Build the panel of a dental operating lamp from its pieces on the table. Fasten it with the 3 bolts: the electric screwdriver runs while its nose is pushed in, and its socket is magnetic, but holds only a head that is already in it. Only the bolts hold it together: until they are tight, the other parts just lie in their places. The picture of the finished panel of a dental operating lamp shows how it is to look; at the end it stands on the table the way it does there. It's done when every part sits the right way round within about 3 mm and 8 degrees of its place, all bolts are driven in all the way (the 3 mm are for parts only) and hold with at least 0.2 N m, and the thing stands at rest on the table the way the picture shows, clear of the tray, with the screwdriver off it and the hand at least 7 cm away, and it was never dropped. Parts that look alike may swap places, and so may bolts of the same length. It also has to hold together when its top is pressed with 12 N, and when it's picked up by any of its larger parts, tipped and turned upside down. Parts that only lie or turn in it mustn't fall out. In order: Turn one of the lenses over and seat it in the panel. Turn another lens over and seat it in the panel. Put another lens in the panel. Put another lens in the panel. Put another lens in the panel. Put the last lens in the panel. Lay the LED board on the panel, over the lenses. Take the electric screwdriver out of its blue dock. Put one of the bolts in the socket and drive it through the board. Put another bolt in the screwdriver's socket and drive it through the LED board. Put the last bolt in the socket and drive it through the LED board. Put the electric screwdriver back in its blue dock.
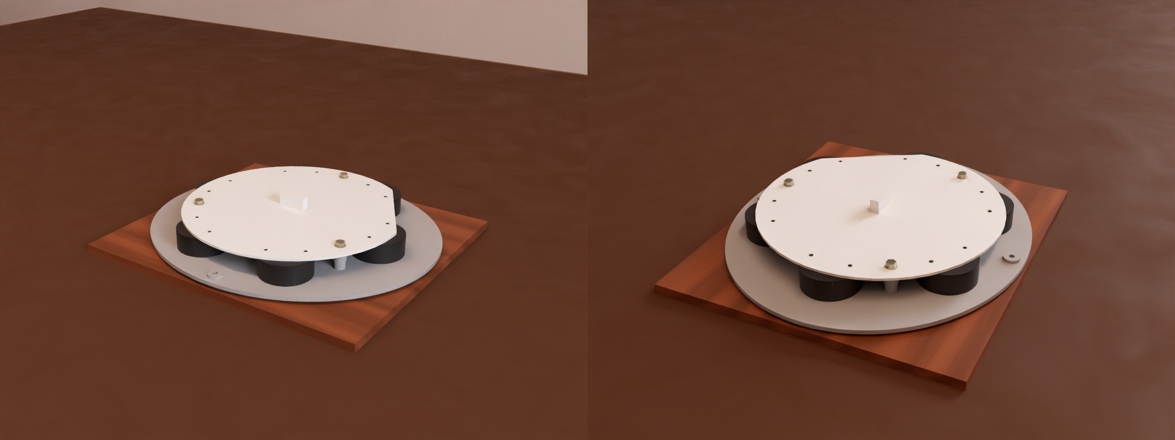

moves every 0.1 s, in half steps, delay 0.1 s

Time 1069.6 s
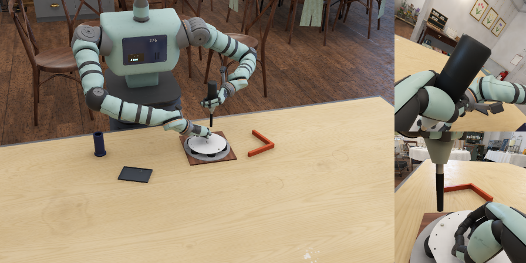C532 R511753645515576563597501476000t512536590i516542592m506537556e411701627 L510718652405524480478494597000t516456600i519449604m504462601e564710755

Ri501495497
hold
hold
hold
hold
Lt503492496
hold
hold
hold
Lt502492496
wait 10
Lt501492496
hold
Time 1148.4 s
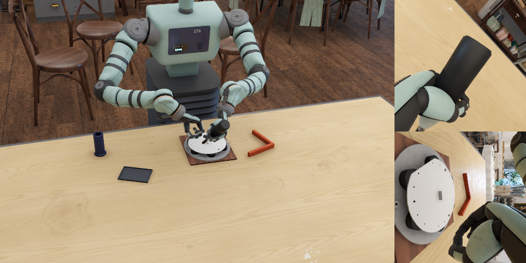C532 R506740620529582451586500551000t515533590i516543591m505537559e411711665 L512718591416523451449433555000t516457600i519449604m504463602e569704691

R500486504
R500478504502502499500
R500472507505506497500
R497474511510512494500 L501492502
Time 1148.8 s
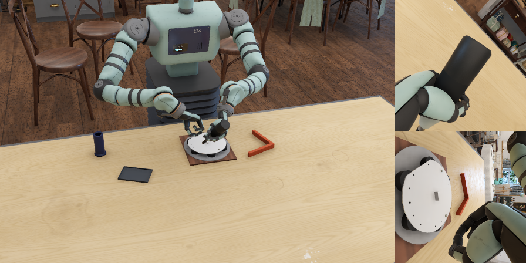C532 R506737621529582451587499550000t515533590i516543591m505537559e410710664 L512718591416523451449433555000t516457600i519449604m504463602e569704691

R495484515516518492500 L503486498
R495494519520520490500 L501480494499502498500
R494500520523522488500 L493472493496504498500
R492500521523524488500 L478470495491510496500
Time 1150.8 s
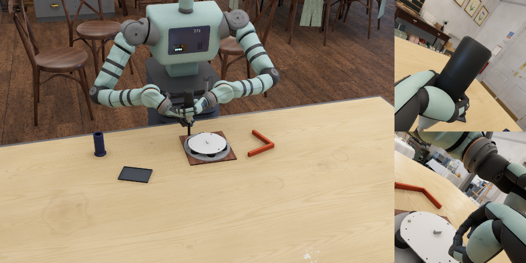C532 R497741642546589499572462442000t515533590i516543591m505537559e399729692 L487714631402519502501493600000t516456600i519449604m504463602e582712702

R492506521523524488500 L510528524m500502499
R492504521523526488500 L506526513499504498500
R491504524523526488500 L501518506
R490506522523524488500 L500510504t501491496
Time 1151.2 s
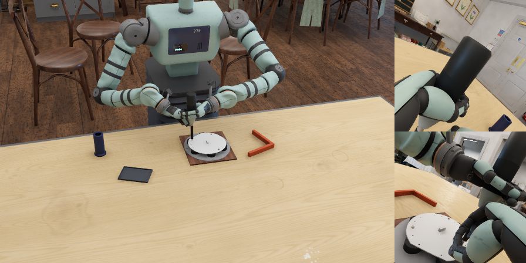C532 R495743646554584505555468423000t515533590i516543591m505537559e401735702 L489721635402520506506496600000t516456600i518449604m504463602e589708704

R490506522523524488500 L500502504
R490506522523526488500
R491504524523526488500 L501494502499500498500
R493504523523524488500
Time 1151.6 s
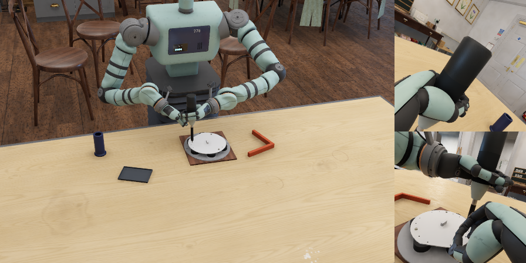C532 R493744651563577508536480409000t515533590i516543591m505537559e403740713 L489722635402520507506496600000t516457600i518449604m504463601e589707703

R493504523521524489500 L499496503
R492506521521524489500
R494510520520522490500
R496516517515516493500
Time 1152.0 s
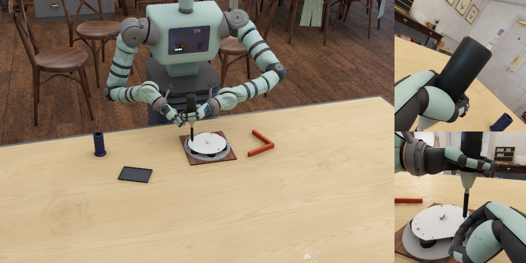C532 R491746655572569508517494402000t515533590i516543591m505537559e408743725 L489722635402520507506497600000t516457600i518449604m504463601e589707703

R497522511510510496500
R498524508505506497500
R499518506 Lt502490495
R499510503
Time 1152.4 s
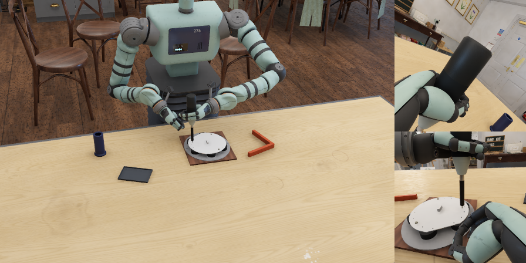C532 R491751657574566508510500400000t515533590i516543591m505537559e411744732 L489722635402520507506497600000t516457600i518449604m504463601e589707703

hold
hold
hold
hold
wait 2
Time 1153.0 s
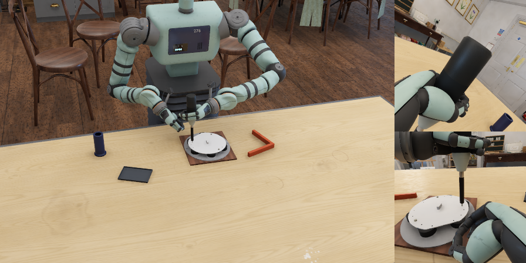C532 R491752657574566508510500401000t515533590i516543591m505537559e411744733 L489722635402520507506497600000t516456600i518449604m504463602e589707703

R501498502
hold
hold
hold
Lm500503498
hold
Lt502491496
Lm500502499
hold
hold
Lt502490495
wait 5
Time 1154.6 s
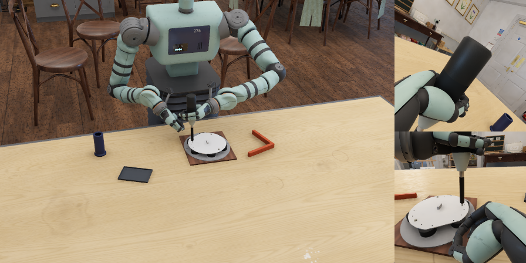C532 R491753657574566508510500401000t515533590i516543591m505537559e411744733 L489722635402520507506497600000t516456600i518449604m504463601e589707703

hold
hold
Lm500501500
hold
hold
Lm500502499
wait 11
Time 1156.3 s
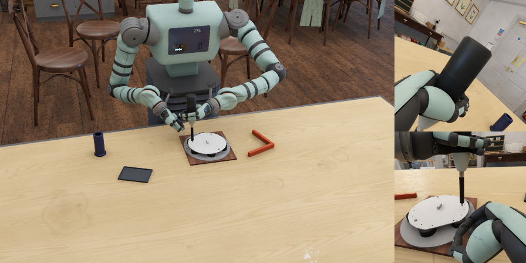C532 R491753657574566508510500401000t515533590i516543591m505537559e411744733 L489722635402520507506497600000t516456600i518449604m504463601e589707703

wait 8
Lt501491496
hold
hold
hold
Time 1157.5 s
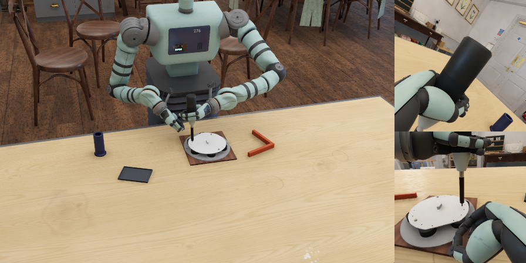C532 R491753657574566508510500401000t515533590i516543591m505537559e411744733 L489722635402520507506497600000t515457600i518449604m504463601e589707703

hold
hold
Lt502490495
hold
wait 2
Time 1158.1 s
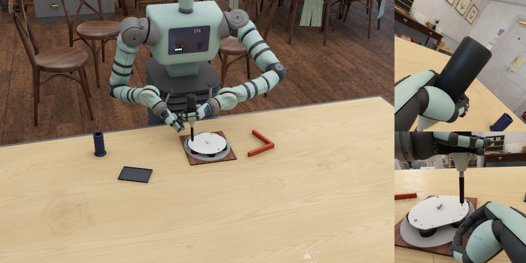C532 R491753657574566508510500401000t515533590i516543591m505537559e411744733 L489722635402520507506497600000t516456600i518449604m504463601e589707703

hold
hold
hold
hold
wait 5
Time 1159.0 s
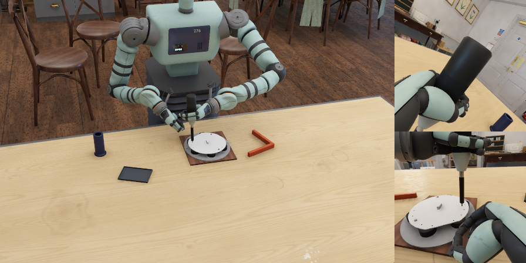C532 R491753657574566508510500401000t515533590i516543591m505537559e411744733 L489722635402520507506497600000t516456600i518449604m504463601e589707703

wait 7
Lt502491496
hold
hold
hold
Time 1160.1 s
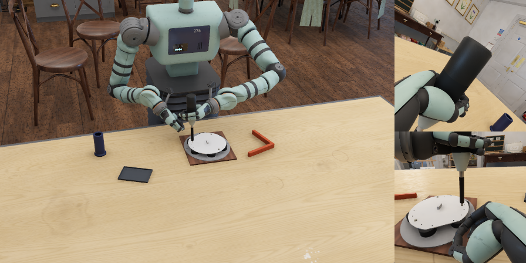C532 R491753657574566508510500401000t515533590i516543591m505537559e411744733 L489722635402520507506497600000t516457600i518449604m504463601e589707703

hold
hold
hold
hold
Lt502490495
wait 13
